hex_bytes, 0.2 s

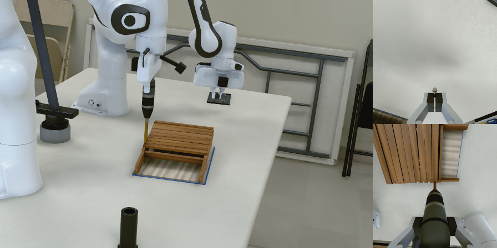R -74 502 1702, 0 100 0, -14 0 -99, 37. L 170 670 2210, -6 99 -10, 94 9 33, 2. Camera 751, 3 34 94, 100 -8 0

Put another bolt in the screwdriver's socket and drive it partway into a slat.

8047FE799800800800FBE67770D7E68D97613E3FF8
